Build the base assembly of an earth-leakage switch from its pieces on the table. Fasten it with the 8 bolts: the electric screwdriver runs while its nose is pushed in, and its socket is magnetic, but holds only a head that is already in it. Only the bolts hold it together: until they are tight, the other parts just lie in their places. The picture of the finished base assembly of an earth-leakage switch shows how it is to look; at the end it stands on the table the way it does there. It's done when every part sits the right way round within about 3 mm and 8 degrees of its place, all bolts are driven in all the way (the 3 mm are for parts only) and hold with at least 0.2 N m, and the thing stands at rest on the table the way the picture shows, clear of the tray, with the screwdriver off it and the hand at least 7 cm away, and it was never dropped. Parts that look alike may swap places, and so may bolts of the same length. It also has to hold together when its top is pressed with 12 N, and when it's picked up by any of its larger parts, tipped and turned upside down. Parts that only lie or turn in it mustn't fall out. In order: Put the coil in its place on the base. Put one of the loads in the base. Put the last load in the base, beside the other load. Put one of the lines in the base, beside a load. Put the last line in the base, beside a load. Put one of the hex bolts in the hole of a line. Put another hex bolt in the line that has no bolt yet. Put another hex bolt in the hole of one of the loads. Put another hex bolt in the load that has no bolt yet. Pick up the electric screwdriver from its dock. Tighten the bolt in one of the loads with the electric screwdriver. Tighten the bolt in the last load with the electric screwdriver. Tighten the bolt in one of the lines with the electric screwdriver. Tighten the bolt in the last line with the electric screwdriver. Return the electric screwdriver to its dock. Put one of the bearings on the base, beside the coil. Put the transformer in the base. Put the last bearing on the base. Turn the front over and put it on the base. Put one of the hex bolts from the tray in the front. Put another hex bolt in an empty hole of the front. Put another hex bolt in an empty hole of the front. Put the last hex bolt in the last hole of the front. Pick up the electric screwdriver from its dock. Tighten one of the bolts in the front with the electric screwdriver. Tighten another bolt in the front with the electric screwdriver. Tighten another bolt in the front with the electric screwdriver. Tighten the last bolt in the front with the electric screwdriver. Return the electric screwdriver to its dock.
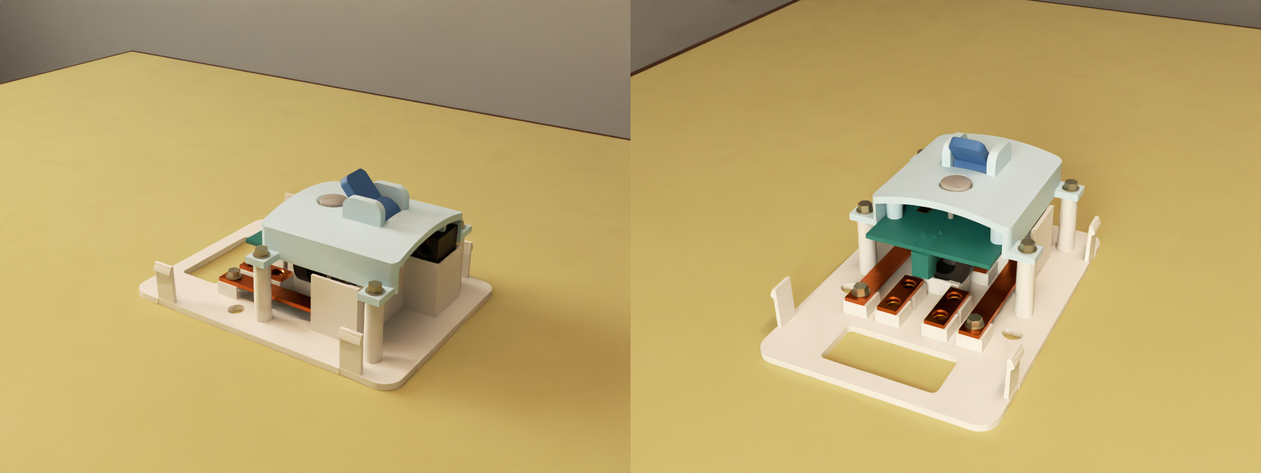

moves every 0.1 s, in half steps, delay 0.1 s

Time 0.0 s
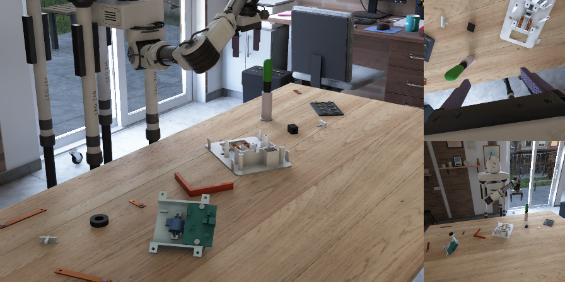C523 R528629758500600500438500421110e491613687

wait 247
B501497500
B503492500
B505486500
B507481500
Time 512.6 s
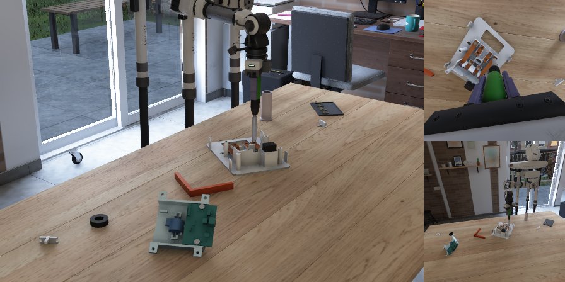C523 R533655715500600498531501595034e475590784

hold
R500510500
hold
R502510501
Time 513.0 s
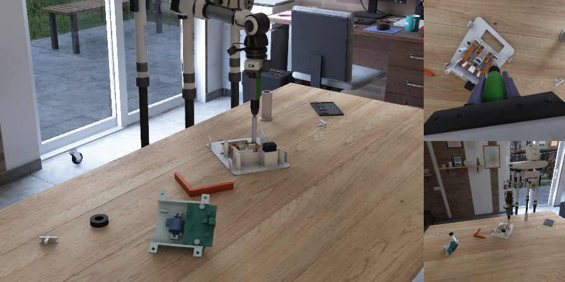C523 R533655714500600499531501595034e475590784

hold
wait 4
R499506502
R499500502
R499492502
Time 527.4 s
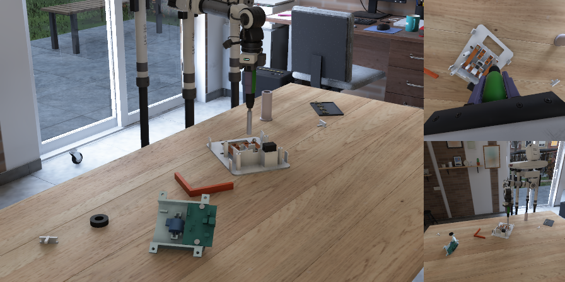C523 R530650716500600500531501595034e473587786

R508502498
R509502496
R511502497
R511502497
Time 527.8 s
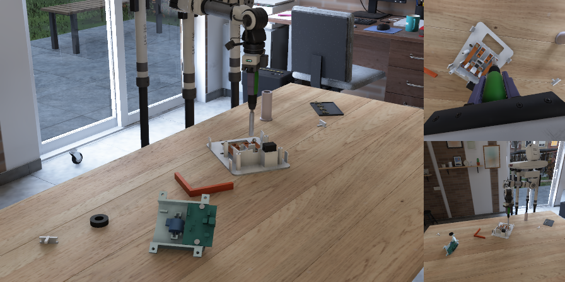C523 R532651715500600500531501595034e475587785

R508502498
R505504499
R505506499
R503506499
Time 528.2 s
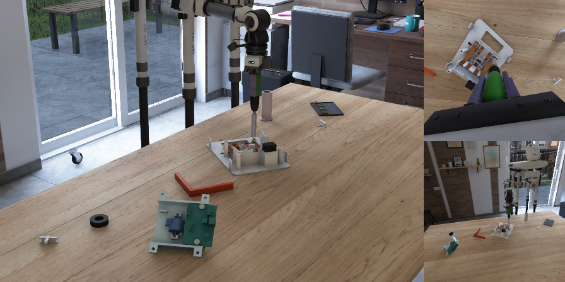C523 R533652715500600500531501595034e475588784

R500506500
R500506500
R500504500
R500502500500488500500
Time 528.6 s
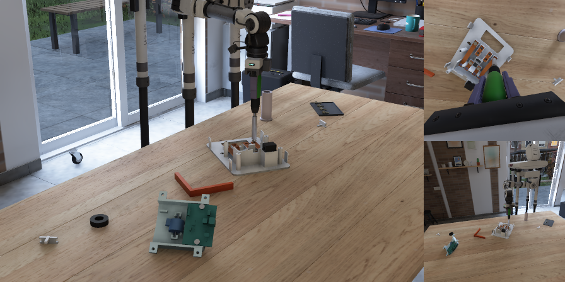C523 R534654714500600500531501595034e476589784

R500504500500474500500
R498504499500466500500e500500500
R498502499500464500500
R498502499499462502500
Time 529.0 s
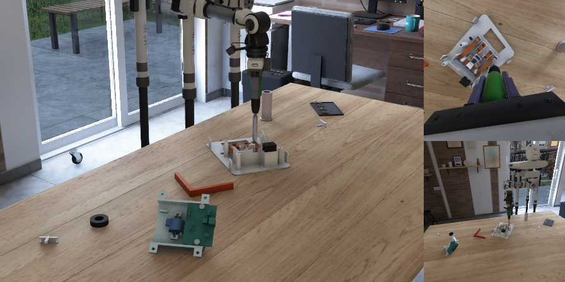C523 R534654714501600500509500600034e475590784

R498502499499462502500
R498502499499464502500
R498502499499464502500
R498502499499462502500e503498499
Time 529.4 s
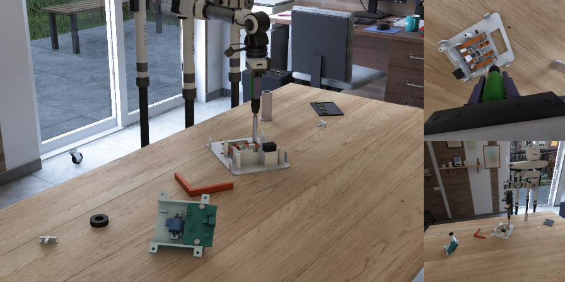C523 R534654714501600500484501599034e475591784

R498502499499462502500
R498502499499464502500
R498502499500464504500
R497504498498464503500
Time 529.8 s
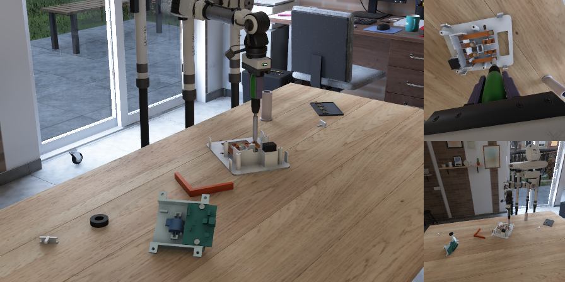C523 R534654714501600500454501589034e475592784

R498504496499464502500e501498498
R498502496499462502500
R499502497498464503500
R500504500498486503500
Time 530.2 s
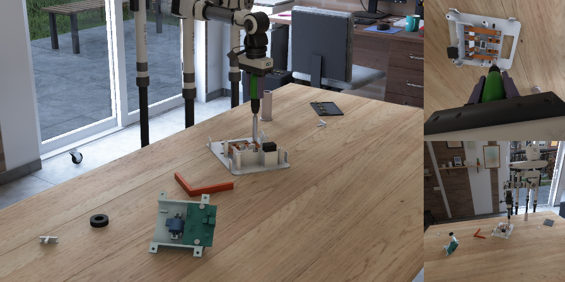C523 R534654714502600500434501575034e475592784

R498502499498516503500
R498502499499534502500
R498502499499538502500e503492499
R497502501500538504500
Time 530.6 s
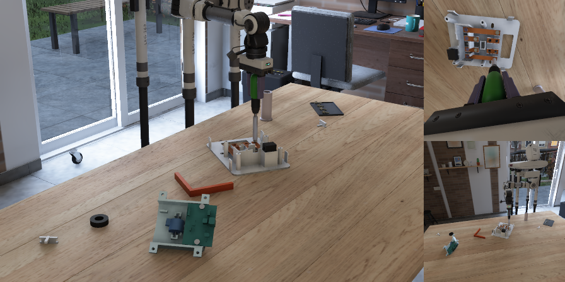C523 R534654714502600500443501582034e475592784

R497502501500538504500
R498504499499540502500
R498504499499540502500
R497504501501538503500e503490499
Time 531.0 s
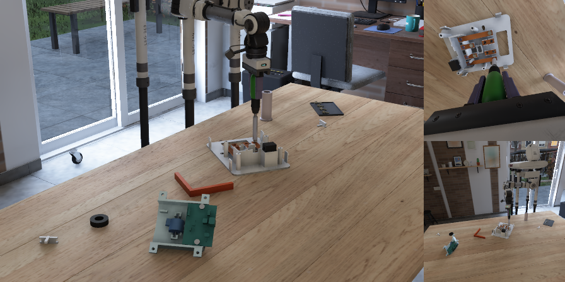C523 R534654714502600500471501596034e475592784

R497504501500538504500
R499502502500538504500
R498504499499540502500
R498504499499540502500
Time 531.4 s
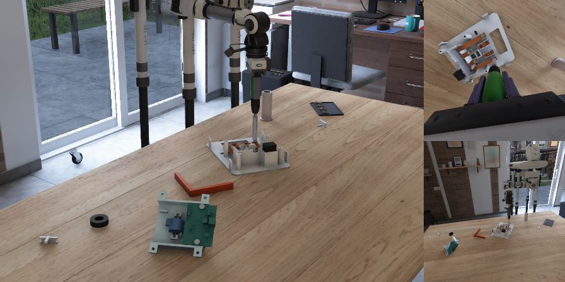C523 R534654714501600499498501600034e475590784

R497504501501538503500
R499504502501538503500e503490499
R499504502501538503500
R499504502501528503500
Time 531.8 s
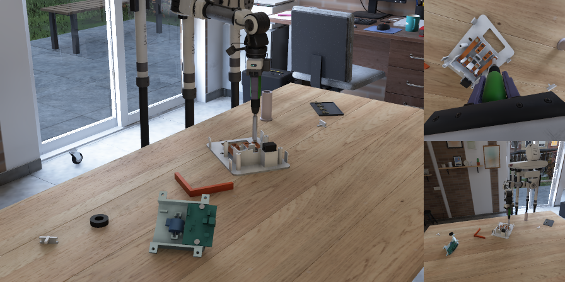C523 R534654714501600499522501597034e475590784

hold
R497508501501504503500
R497510501
R497510501
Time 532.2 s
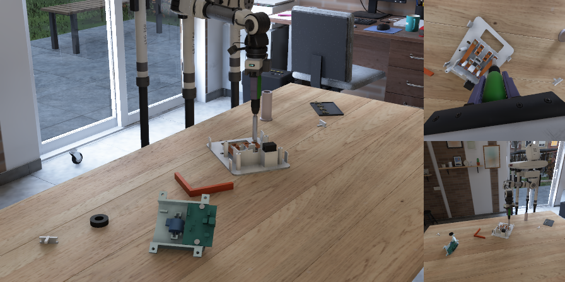C523 R534654715501600499530501595034e475590784

hold
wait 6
R497506501
R497500501
R497496501
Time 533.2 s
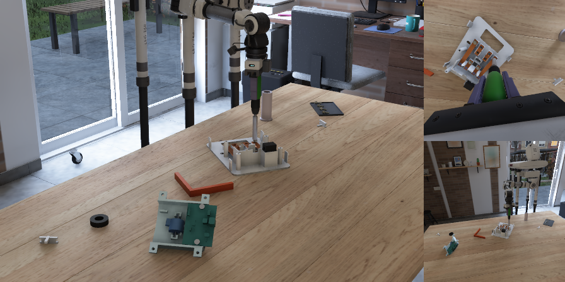C523 R534654715501600499531501595034e475590784

R498496499
hold
R500502500
R500508500
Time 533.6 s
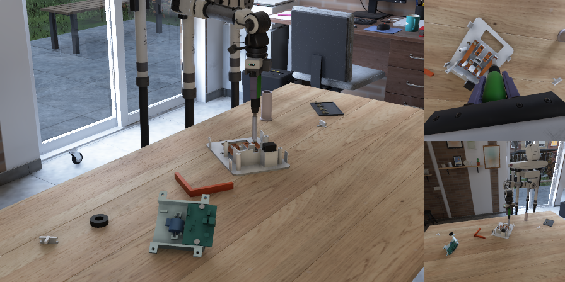C523 R534654714500600500531500595034e475589784

R498512499
R498514499
hold
R499510502
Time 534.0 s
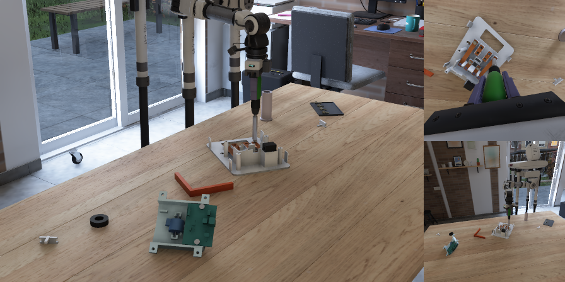C523 R534655714501600499531501595034e475590784

hold
hold
R496510502
hold
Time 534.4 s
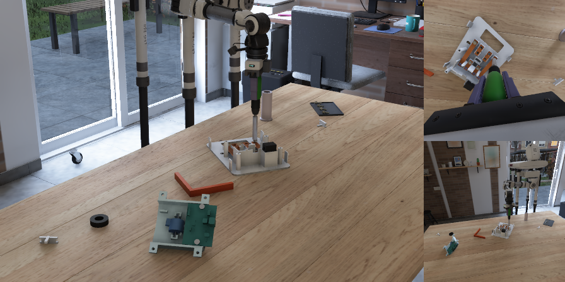C523 R534655715501600499531501595034e475590784

R496510500
hold
R497508498
hold
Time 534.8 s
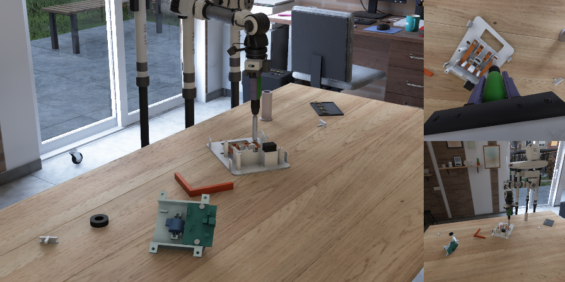C523 R534655715501600499531501595034e475590784

R498510499
R499510502
hold
hold
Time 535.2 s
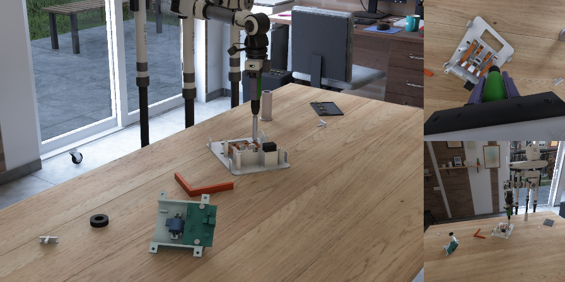C523 R534655715501600499531501595034e475590784

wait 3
R498508499
R498500499
R497492501
R497486501
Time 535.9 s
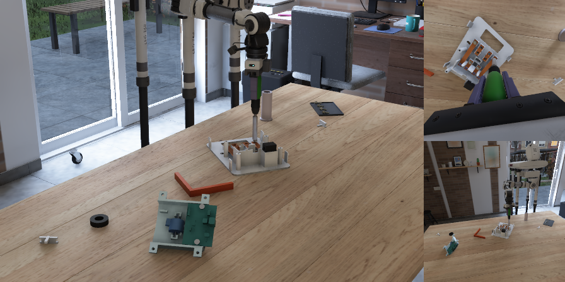C523 R534654714501600499531501595034e475590784

R497482501e502484501
R491480504
R482484508
R480488507
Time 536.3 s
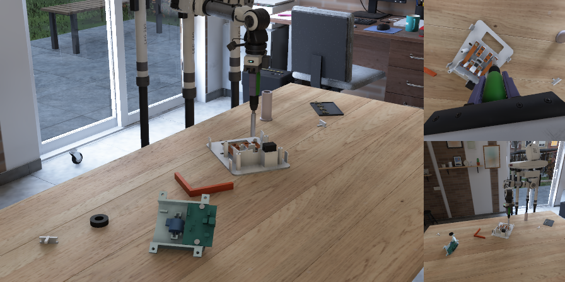C523 R532651715499600499531501595034e475588784

R484492504
R492496502
hold
hold
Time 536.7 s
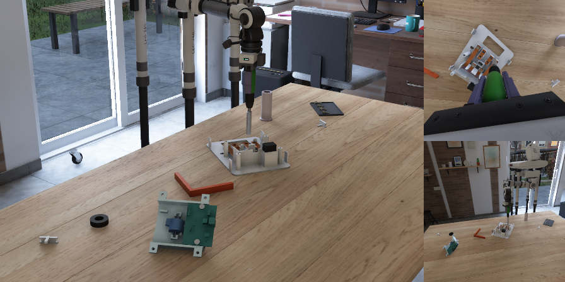C523 R529650716500600499531501595034e472587786

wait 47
R503498499
R512498495
R521500491
R526502487
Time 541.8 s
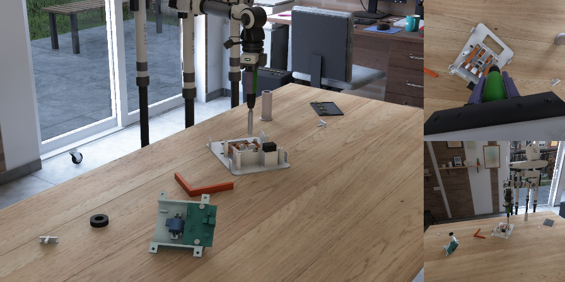C523 R531650715500600499531501595034e473587786

R527502485
R527502485e527498485
R523504488
R514510492
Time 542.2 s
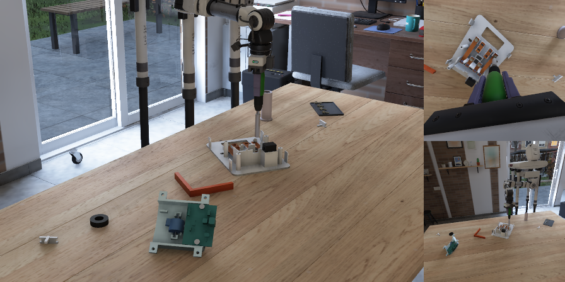C523 R537651712500600499531501595034e478588782

R505514496
R500516500
R499512502
R496506502
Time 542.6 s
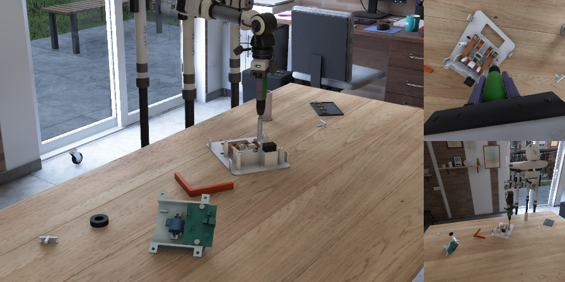C523 R538655711500600499531501595034e480590781

R495500504
R493498505
R494496503
R495496504
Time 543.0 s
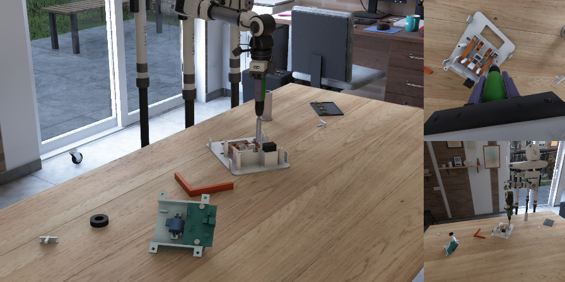C523 R537655712500600499531501595034e479590782

R497498505
hold
R500496500
R501490498
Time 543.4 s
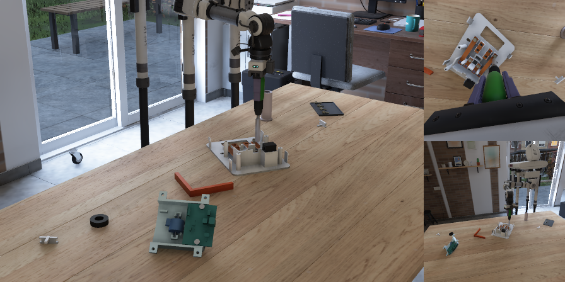C523 R536655713500600499531501595034e478590782

R504482498
R504480498
R497482501
R487486506
